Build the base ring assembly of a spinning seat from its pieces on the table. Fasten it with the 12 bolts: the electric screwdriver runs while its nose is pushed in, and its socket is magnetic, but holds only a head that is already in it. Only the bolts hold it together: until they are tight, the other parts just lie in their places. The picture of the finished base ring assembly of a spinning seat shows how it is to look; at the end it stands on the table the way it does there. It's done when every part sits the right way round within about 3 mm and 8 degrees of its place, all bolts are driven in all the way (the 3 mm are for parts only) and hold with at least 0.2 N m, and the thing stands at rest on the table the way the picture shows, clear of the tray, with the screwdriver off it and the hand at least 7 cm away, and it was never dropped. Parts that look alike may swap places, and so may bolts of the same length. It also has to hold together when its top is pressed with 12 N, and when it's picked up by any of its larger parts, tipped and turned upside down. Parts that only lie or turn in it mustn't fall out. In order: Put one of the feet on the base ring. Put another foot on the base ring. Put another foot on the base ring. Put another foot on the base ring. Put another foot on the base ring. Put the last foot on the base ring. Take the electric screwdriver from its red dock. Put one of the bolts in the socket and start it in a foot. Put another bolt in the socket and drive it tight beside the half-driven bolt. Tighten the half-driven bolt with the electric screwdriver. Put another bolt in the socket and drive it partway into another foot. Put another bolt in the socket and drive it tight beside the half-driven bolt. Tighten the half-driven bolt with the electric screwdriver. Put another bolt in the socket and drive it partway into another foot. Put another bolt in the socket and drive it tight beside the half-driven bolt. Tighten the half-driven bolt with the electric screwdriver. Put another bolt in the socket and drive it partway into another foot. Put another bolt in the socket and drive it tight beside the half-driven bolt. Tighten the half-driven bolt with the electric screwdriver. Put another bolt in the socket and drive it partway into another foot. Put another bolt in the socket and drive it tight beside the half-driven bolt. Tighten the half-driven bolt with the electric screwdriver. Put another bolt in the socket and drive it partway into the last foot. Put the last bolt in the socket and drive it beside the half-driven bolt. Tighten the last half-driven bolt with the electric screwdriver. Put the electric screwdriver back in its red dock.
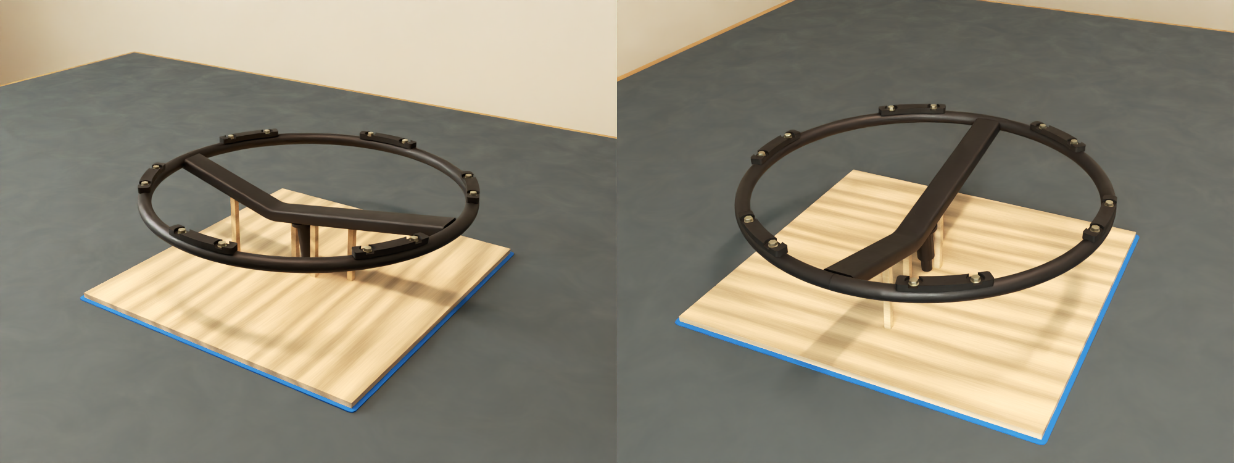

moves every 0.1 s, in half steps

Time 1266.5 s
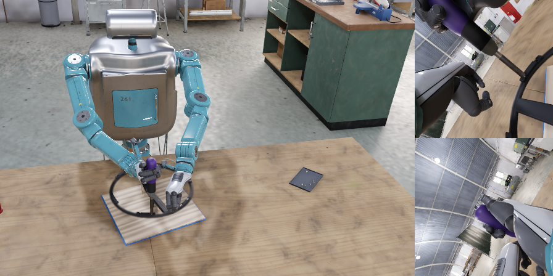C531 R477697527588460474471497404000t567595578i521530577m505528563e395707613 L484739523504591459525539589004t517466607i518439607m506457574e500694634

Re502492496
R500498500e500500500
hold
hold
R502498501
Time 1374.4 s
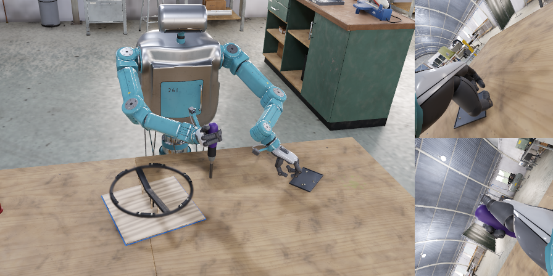C531 R526677555587458475471497404000t567595578i521530576m505528563e438703636 L597754599518597487409522534004t517467607i518440608m506457574e585708685

L562516545506462506500
L561518547504462505500
L561516547504462505500
L561516547504462505500
L560514544503462506500
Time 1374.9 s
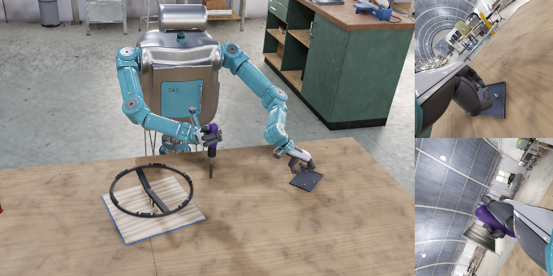C531 R526677555587458475471497404000t567595578i521530576m505528563e438703636 L613758612516599497401516501004t517467607i518440608m506457574e587709687

L560514541503464506500
L552512537504468505500
L543508530503474504500e503490495
L530506521502482501500
L520504513502488501500
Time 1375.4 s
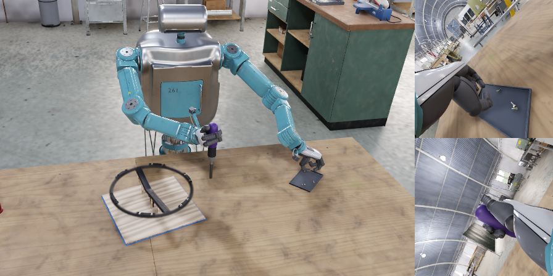C531 R526677554587458475471497404000t567595578i521530576m505528563e438703636 L625761620512599503403513477004t517467607i518440608m506457574e587708686

L508502507
hold
hold
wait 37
L502504496
L505510491500502500500
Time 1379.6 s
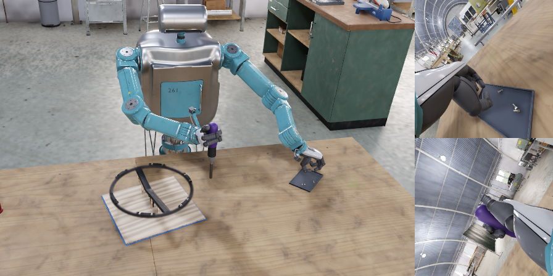C531 R526677555587458475471497404000t567595578i521530576m505528563e438703636 L625761621512599503404512476004t517467607i518440608m506457574e587708686

L507522483500504500500
L510534478498506499500
L509538480498506499500
L507534488
L503524495
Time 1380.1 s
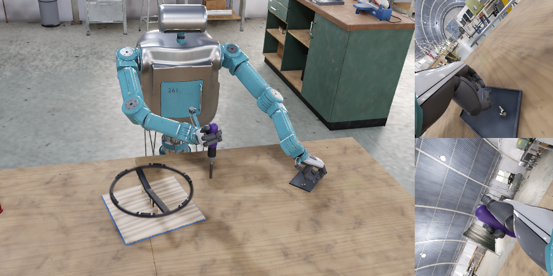C531 R526677554587458474471497404000t567595578i521530576m505528563e438703636 L627770616512599502403512480004t517467607i518440608m506457574e580708680

L501514498
L500508500
hold
hold
L500500500
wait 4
Li500499501
hold
hold
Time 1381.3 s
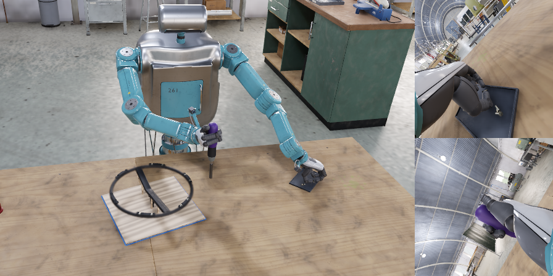C531 R525677555587458475471497404000t567595578i521530576m505528563e438703636 L628771616512599502403513480004t517467607i518440608m506457574e579709679

hold
hold
hold
Li499500501
hold
hold
hold
hold
hold
Li499499500
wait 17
L500502500
L500504500
Li499499501
Lt500499499i500500501
Lt500497498i500502499m500500499
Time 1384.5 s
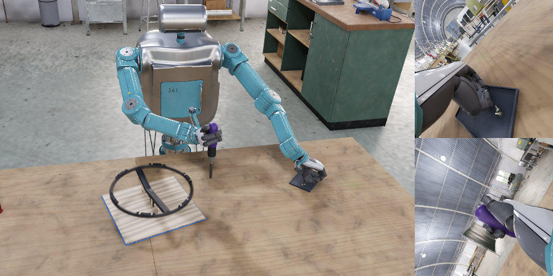C531 R525677555587458475471497404000t567595578i521530576m505528563e438703636 L628772616513599502403513480003t517466606i518440607m506457574e578709679

L500504500t501496498i501504499m500500497
hold
Lt500498499m500500497
Lt500498500m500500497
Lt500499500m500500497
L498504499t500499500i500501500m500500497
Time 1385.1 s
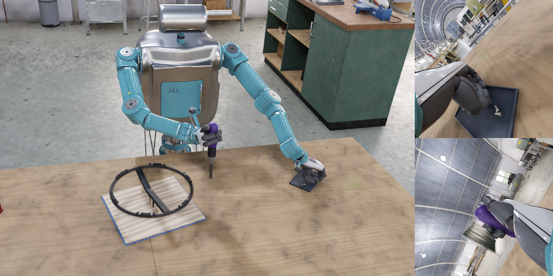C531 R526677555587458475471497404000t567595578i521530576m505528563e438703636 L628772616513599502403513480000t518462605i519444606m507457568e578709679

Lt500498500i500502500m500500497
Lm500500497
Lm500500497
Lt500499500i500502501m500499498
Li500501501
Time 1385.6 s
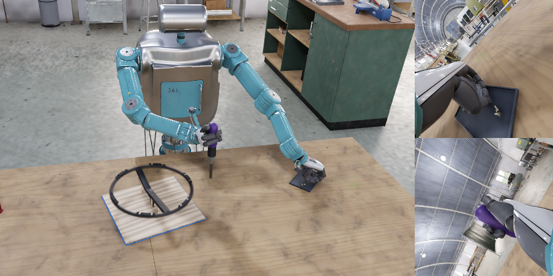C531 R526677555587458475471497404000t567595578i521530576m505528563e438703636 L628772616513599502403513480000t518460605i519446606m507456564e578709678

Lt500499500i500502501m500499499
Lt500498499i500502500m500499499
hold
Li500502500
hold
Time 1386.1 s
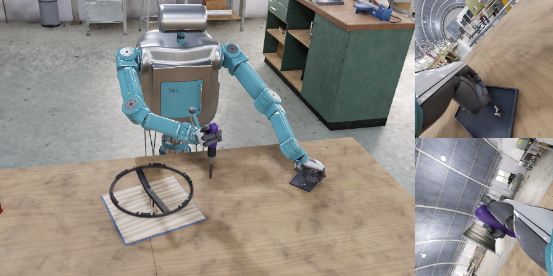C531 R526677555587458475471497404000t567595578i521530576m505528563e438703636 L628772616513599502403513480000t518459604i519447606m507455563e578709678

hold
Lt500498500
hold
hold
Li500502500
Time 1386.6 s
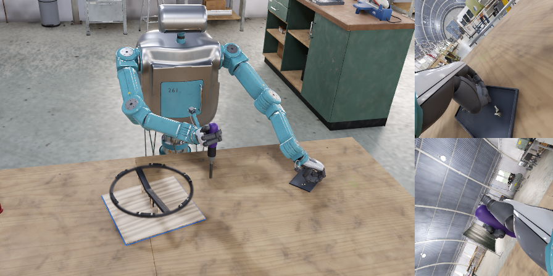C531 R525677555587458475471497404000t567595578i521530576m505528563e438703636 L628772616513599502403513480000t518459605i519447606m507455563e578709678

hold
hold
hold
hold
Lt500498499e474534502
hold
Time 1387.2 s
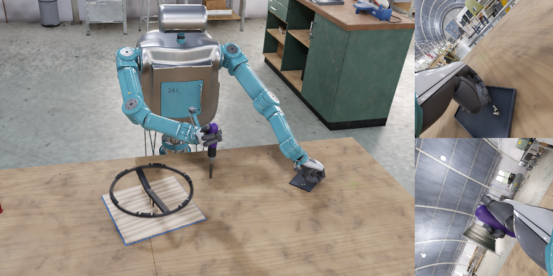C531 R526677555587458475471497404000t567595578i521530576m505528563e438704636 L627772615512599501403512480000t518459605i519447606m507455563e577710678

L502506508t500499500m500500501
L503504506503500499500t500503500i500498500m500499503
Lt500507501i499494501m500501506
Lt500507502i499492502m500502509
Lt500505501i499492502
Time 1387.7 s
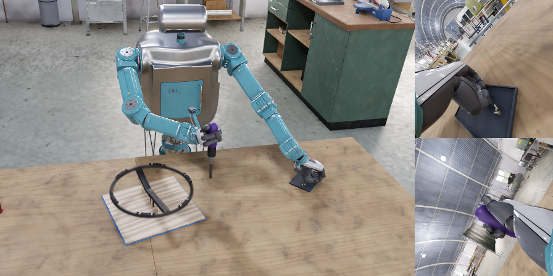C531 R525677555587458475471497404000t567595578i521530576m505528563e438704636 L627772616512599503403513480000t518463605i519444606m507457571e575713678

L502502501t500504501i499492502m499500505
Lt500505502i499493503
Li498492503
Lt499505502m500500501
Lt499504502i498492503
Lt499504503i498491504
Lt500504502
Li498491504
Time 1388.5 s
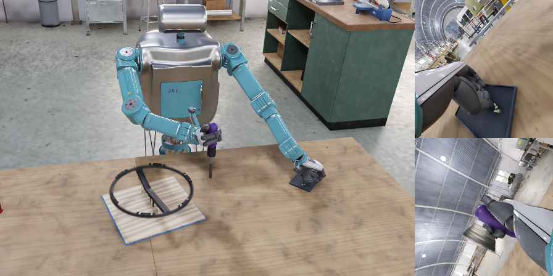C531 R525677555587458475471497404000t567595578i521530576m505528563e438704636 L627772616512599502403512480003t517467605i518441607m506457574e575713679

Lt500504502i498490504
Lt500503503
Lt500501501i499497502
Lt501497499i501502499m500500497
Lt501495498i501505498
Li501503499m500500497
Lt500498500i499500500m500500497
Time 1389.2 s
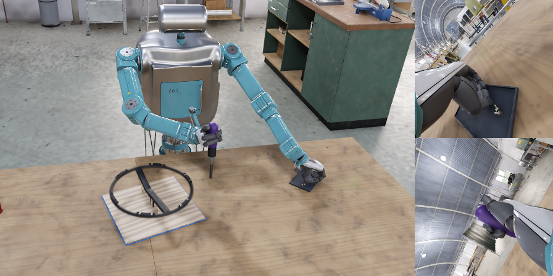C531 R526677555587458475471497404000t567595578i521530576m505528563e438704636 L628772616512599503403513480000t518463604i519445605m506457571e575713679

Lt500501501i499497502m500500497
L500494500t500504502i499494503m500500502
L500488500t500505502i499493503m500501504
L502502501i499493503
Li499496501m500500502
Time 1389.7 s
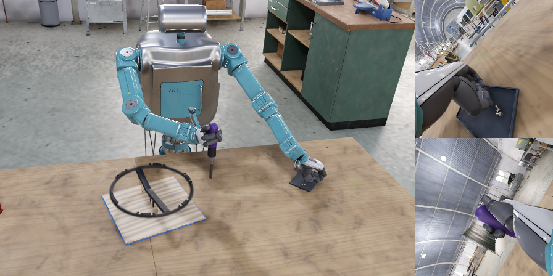C531 R526677555587458475471497404000t567595578i521530576m505528563e438704636 L628772616513599503403513480003t518467606i518439607m506457573e575713679

Li500499500m500499501
Li500500501m500499501
hold
L498500499t499500500
L498504499i499500502
hold
L499506502
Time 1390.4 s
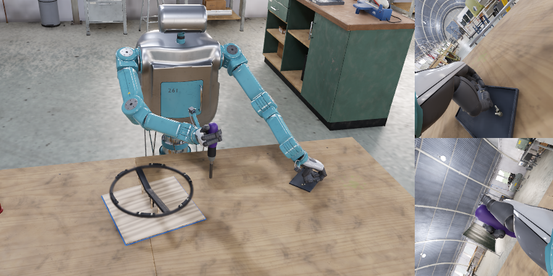C531 R525677555587458475471497404000t567595578i521530576m505528563e438704636 L628772616513599502403513480004t517467606i518439608m506457574e575713679

hold
hold
hold
hold
hold
hold
Li499499501
hold
hold
hold
hold
Li499499502
hold
hold
hold
hold
hold
hold
hold
hold
hold
hold
hold
Li499498502
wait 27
Li499499501
hold
hold
hold
hold
hold
hold
hold
hold
hold
Li499498502
hold
hold
hold
hold
L499502502
L499496502
L501486503
